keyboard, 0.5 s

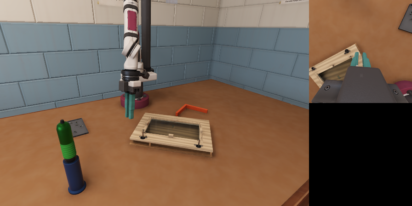R -93 315 593, -5 99 -15, -70 8 71, 12. Camera 426, 1 40 91, 100 -2 0

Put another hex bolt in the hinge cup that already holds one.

> a112 f5 w26 i1 e12 l4
